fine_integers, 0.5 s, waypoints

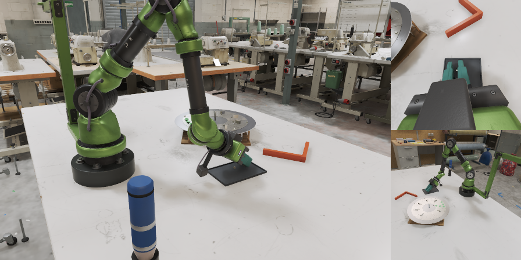R 358 -188 24, 78 12 -62, 16 -99 0, 13. Camera -172 -743 401, 51 79 -35, 84 -54 1
35802,-18831,2383,-27575,-2177,-13441,1336

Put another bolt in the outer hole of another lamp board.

35820,-18828,2047,-27546,-2231,-13456,1336
